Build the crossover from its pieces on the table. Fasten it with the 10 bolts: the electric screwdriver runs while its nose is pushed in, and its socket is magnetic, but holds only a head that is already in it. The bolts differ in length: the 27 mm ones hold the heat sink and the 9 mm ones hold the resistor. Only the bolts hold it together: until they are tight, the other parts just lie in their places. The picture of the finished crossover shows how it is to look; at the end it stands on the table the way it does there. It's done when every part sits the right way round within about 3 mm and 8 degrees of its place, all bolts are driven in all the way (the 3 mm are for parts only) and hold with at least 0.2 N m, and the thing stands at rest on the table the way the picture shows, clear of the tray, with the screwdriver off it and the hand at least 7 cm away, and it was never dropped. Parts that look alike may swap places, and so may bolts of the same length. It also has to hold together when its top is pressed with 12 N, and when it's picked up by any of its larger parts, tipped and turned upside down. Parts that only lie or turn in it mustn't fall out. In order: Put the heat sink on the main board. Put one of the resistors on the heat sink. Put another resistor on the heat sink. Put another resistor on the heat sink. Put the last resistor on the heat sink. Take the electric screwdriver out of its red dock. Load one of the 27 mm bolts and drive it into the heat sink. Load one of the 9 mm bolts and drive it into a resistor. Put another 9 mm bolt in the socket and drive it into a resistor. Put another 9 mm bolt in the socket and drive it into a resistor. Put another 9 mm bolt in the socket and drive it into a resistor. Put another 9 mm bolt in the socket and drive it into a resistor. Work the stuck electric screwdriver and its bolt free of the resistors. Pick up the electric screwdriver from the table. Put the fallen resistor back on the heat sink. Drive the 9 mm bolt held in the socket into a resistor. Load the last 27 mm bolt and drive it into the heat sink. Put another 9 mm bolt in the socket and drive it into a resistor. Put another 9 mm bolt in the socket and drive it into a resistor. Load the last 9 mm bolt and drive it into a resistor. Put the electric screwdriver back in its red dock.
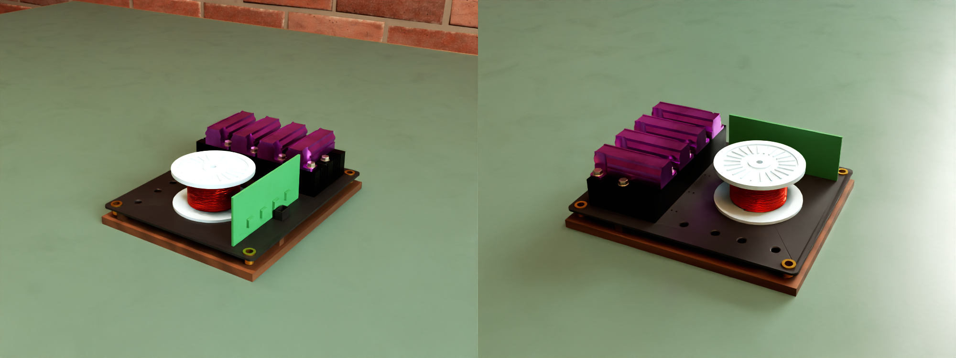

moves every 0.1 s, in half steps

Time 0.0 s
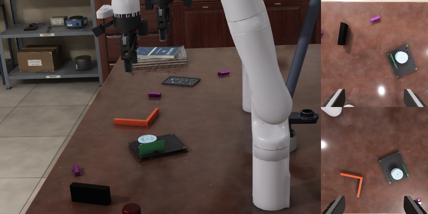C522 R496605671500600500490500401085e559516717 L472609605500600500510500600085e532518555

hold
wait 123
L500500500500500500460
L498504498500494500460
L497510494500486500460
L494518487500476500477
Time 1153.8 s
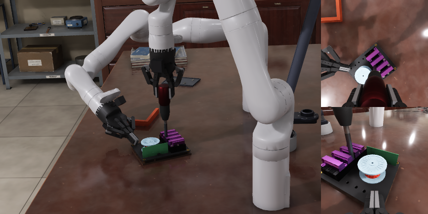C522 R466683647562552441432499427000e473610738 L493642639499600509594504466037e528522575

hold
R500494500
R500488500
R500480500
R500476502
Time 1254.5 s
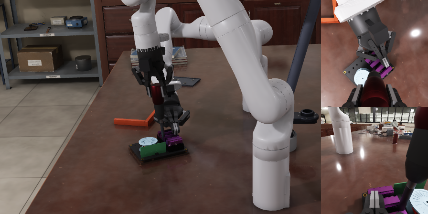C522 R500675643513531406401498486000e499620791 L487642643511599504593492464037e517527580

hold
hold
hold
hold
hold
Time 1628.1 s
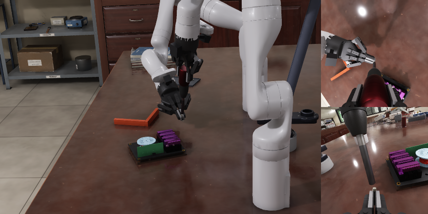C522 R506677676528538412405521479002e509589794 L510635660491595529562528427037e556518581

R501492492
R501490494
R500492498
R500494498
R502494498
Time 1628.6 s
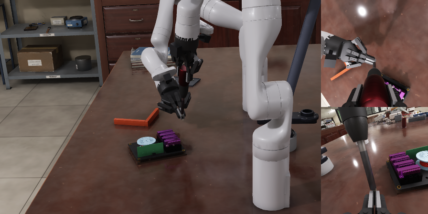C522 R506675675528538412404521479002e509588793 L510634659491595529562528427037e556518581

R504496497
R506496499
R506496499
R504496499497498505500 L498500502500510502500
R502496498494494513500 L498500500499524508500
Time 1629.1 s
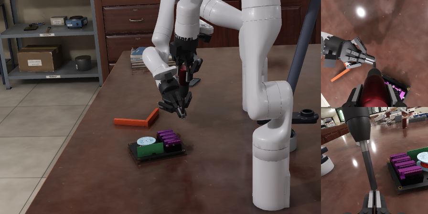C522 R507674675527538412404519479002e510588794 L510634659492595529558528424037e556518581

R499496496493492519500 L498502502498536512500
R497496496493492521500 L498502502498538512500
R497496496493492519500 L498502502498538512500
R498496498493494517500 L498502500500538512500
R498496498496496511500 L500502500500538512500
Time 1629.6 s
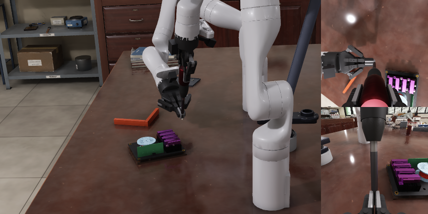C522 R506674674526538411404501472001e512591797 L510634660492595529526530408037e554518580

R500496498 L500500502498538512500
L500500502496538513500
L500502502498538512500
L500504500500538512500
L502502502498538512500
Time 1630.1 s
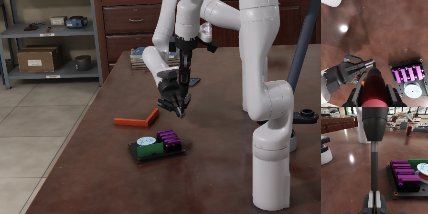C522 R506674674526538411404500472001e512591797 L510634660491595529489528405037e553518579

L500502502498538512500
L500502502498538512500
L500502502498538512500
L498500502498538510500
L498502502499528508500
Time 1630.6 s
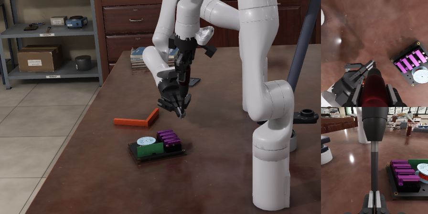C522 R506674674526538411404500472001e512591797 L510634660492595529455523413037e551518578

hold
hold
hold
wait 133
R500498498498500500514
R500498498498500500507
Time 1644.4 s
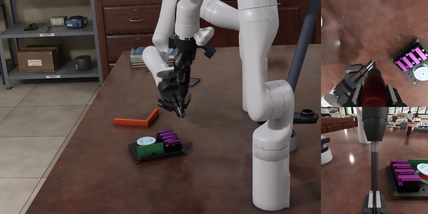C522 R506674674526538411404500472001e512591797 L510634660491595529453522415037e551518578

hold
hold
hold
hold
R499500504e497492494 L500494498
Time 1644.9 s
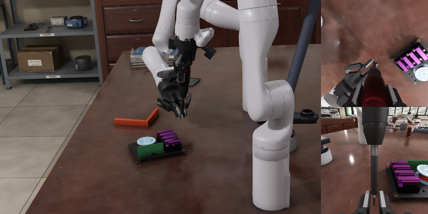C522 R506674674526537411404500472013e512591797 L510635660491595530453522415037e551518578

R497498509 L501490496
R496494517504502497500 L499486496
R496494529507504491500 L499482494500498500500
R496494541511508482496 L497480492498492498500
R500496551516514471500 L495482493497486494500
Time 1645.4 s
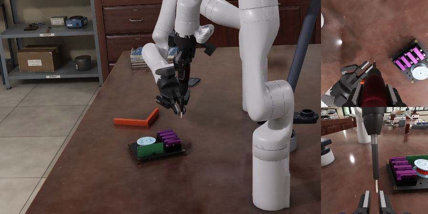C522 R505673680526540412403507475013e515585796 L510631659491595529455522413037e552517576

R503498558523520462500 L491488495497480492500
R505502562530526455500 L485496496495476491500
R507504562531530451500 L483498496495474491500
R509506561533532450500 L481498497495472491500e500506526
R512506563533534450500 L480498499497470492500
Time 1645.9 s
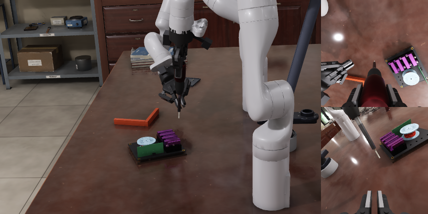C522 R507673696523551418412548505008e520566790 L506630657493597523477521405037e551518580

R510504563531534451500 L482500499495472493500
R508504564531536453500 L481500495495472493500
R506506564532538455500 L481500495493472493500
R508506564532540455500 L483500496493470493500
R510506563530542457500 L484498498495470493500
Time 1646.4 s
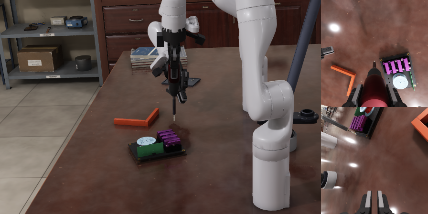C522 R509674712521564426449572547008e523552779 L501630657495599516504516401037e550520586

R510506563530542459500 L483500496495472493500
R508506566530544459500 L481500497495472493500
R506504566530546459500 L481502497493472495500
R506502566528548461500 L481500497493470495500
R506502564529548463500 L484498498493470495500
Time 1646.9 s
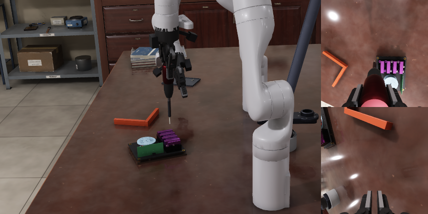C522 R511675730518575436502565576008e525543769 L497630656497599510531510405037e548523593

R506504564529550465500 L483500496493472495500
R506504564529550465500 L481498497493472497500
R508504566527552467500 L481500497491472497500
R506504566528554469500 L482498499493472497500
R508504566526554472500 L486500498493476497500
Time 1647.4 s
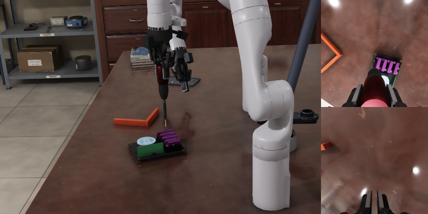C522 R513676747515584448556536575008e525539761 L492631655499600503554503416037e546526600

R508504564526554474500 L488500498496480499500
R508504566526556474500 L493500497496486499500
R508506564525558476500 L496498499
R508506566525560478500
R508504564523560480500 L500500500500500500500
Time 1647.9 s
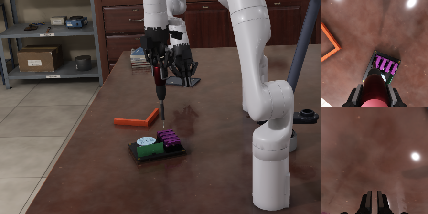C522 R515678764511592461592506539008e523537757 L490631655500600500563500422037e545528603

R506502564524560482500 L500498500
R504502564524560482500
R504502566522562485500
R506504566520564487500
R510506565521564489500
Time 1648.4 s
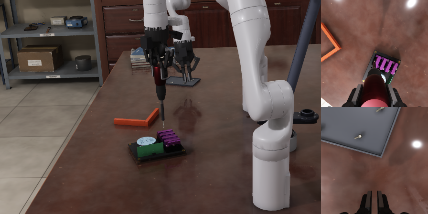C522 R516678781506597475598489483008e520538754 L490631655500600500563500422037e545527603

R510506565521562491500e478512489
R512504565521564493500
R510504565519564495500
R508504564520564497500
R505502560518562499500
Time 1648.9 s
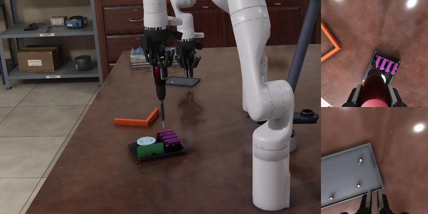C522 R519679798502599490571491430008e515542753 L490631655500600500563500422037e545527603

R504500554516556500500
R507500545512544500500
R505502530508530501500
R503500518504518501500
R501500506
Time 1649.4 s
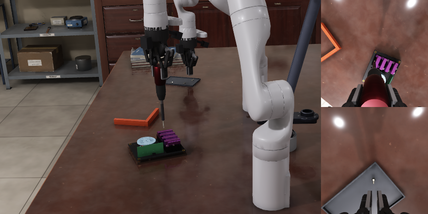C522 R520680808500600499541499409008e512544753 L490631655500600500563500422037e545527603

hold
hold
hold
hold
hold
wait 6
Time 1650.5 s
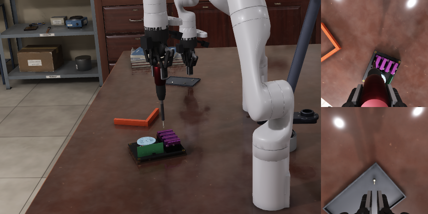C522 R520679808500600499541499409008e512544753 L490631655500600500563500422037e545527603

hold
hold
hold
hold
hold
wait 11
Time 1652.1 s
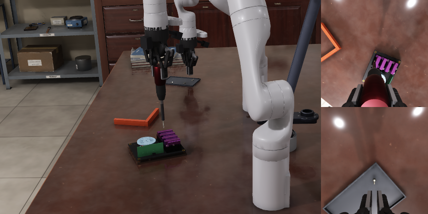C522 R520680808500600499541499409008e512544753 L490631655500600500563500422037e545527603

hold
hold
hold
hold
hold
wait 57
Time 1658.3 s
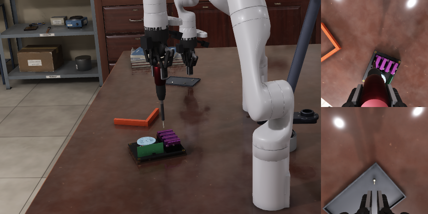C522 R520680808500600499541499409008e512544753 L490631655500600500563500422037e545527603

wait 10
R500502500
R500514500 L502508500
R500528500502498500500 L502518500
R502534500 L502522500
R500530500 L502516498
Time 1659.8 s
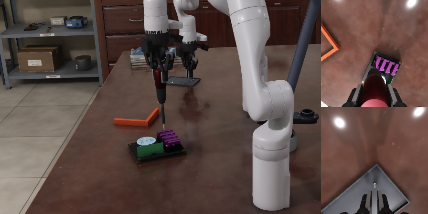C522 R520684808500600500542500409008e511546756 L490634655500600500563500422037e544528604

R502524502 L500508498
R500518498 L500502500
R502510500500500500500
hold
R502506500500500500497
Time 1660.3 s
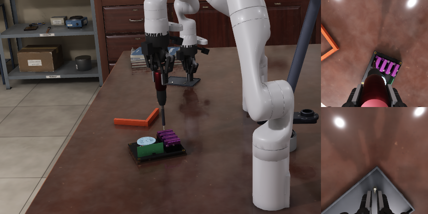C522 R520687808500600500542500409008e510548758 L490635654500600500563500422037e544528604

hold
hold
hold
hold
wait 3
R500506500500500500506
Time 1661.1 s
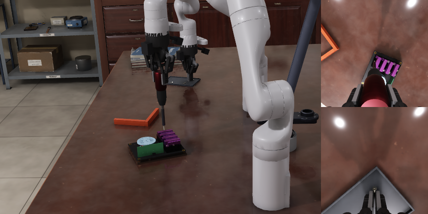C522 R520687808500600500542500409002e510548758 L490635654500600500563500422037e544528604

hold
hold
R501506496498500500497
R502500498
R502500498500500500496
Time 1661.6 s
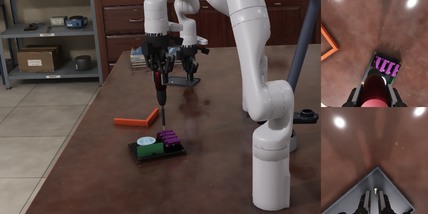C522 R520687809499600500542500409012e510548758 L490635654500600500563500422037e544528604

hold
R500506500
hold
hold
hold
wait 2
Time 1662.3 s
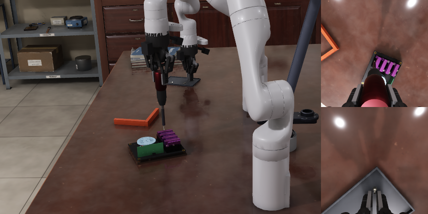C522 R520687808500600500542500409006e511548758 L490635654500600500563500422037e544528604

hold
hold
hold
hold
hold
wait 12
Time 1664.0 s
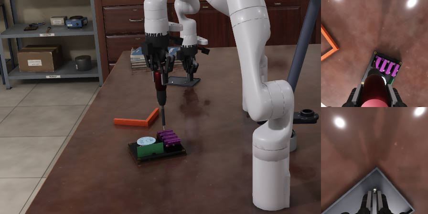C522 R520687808500600500542500409006e510548758 L490635654500600500563500422037e544528604

hold
hold
hold
hold
hold
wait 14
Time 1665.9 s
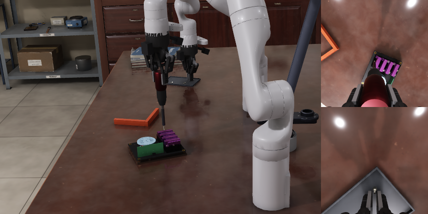C522 R520687808500600500542500409006e510548758 L490635654500600500563500422037e544528604

hold
hold
hold
hold
hold
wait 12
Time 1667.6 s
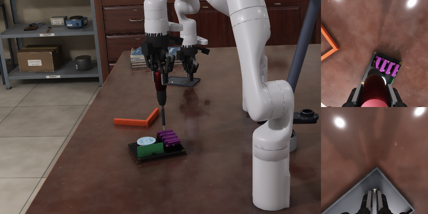C522 R520687808500600500542500409006e510548758 L490635654500600500563500422037e544528604

hold
hold
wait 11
L498504498
L497508496
hold
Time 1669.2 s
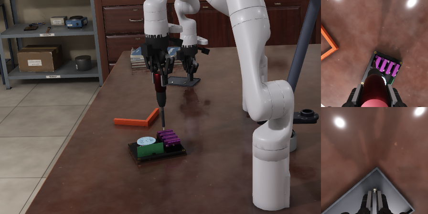C522 R520687808500600500542500409006e510548758 L490637654500600500563500422037e544528604

hold
hold
hold
hold
hold
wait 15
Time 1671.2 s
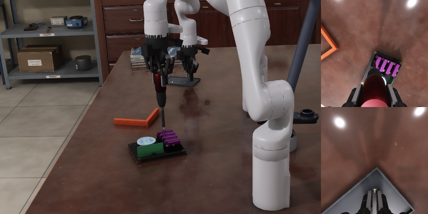C522 R520687808500600500542500409006e510548758 L490636654500600500563500422037e544528604

hold
hold
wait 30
L500500502
L500506502
hold
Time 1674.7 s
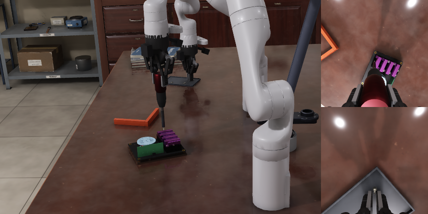C522 R520687808500600500542500409006e510548758 L490637654500600500563500422037e544528604

L500504500
hold
hold
hold
hold
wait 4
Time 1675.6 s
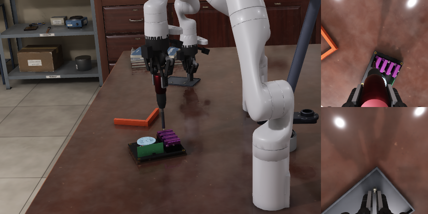C522 R520687808500600500542500409006e510548758 L490638654500600500563500422037e544529605

hold
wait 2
L500500500
L500504500
L500510500
L500512500
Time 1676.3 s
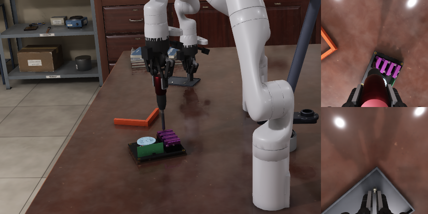C522 R520687808500600500542500409006e510548758 L490639654500600500563500422037e544529605

L500512500
L500510500
hold
hold
hold
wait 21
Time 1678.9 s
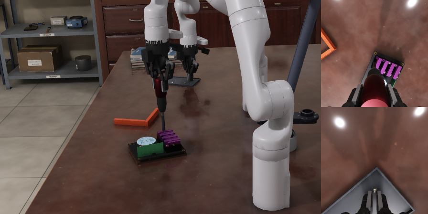C522 R520687808500600500542500409006e510548758 L490641654500600500563500422037e543529606

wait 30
L500502500
hold
hold
hold
hold
hold
hold
hold
hold
hold
hold
hold
hold
hold
hold
L502504498
L501506496
L501508496
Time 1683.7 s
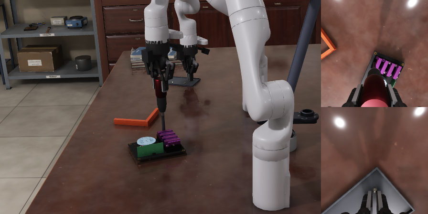C522 R520687808500600500542500409006e510548758 L490641654500600501563501422037e543529605

L501510496
hold
L501510496
L501510496
L501512496
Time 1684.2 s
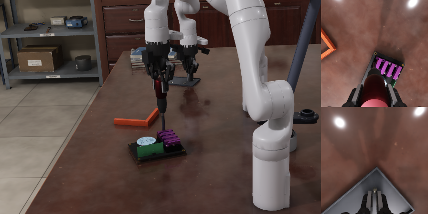C522 R520687808500600500542500409006e510548758 L490642654500600501563501422037e543529605

hold
hold
hold
hold
hold
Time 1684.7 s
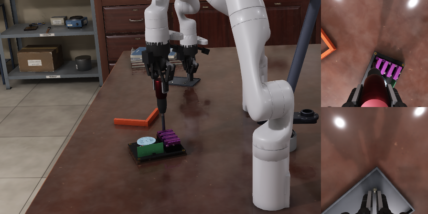C522 R520687808500600500542500409006e510548758 L490642654500600501563501422037e543529605

L502506498
L500502498
L500498500
L500500500
L500500500
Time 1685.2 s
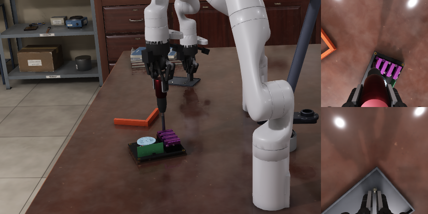C522 R520687808500600500542500409006e510548758 L490641654500600501563500422037e543529605

hold
hold
hold
hold
hold
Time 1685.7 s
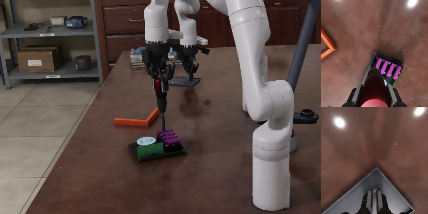C522 R520687808500600500542500409006e510548758 L490641654500600500563500422037e543529605

hold
hold
hold
hold
hold
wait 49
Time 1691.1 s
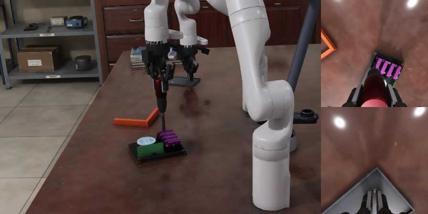C522 R520687808500600500542500409006e510548758 L490641654500600500563500422037e543529605

L500506500
L500510500
L500516500
L500516500
L500514500
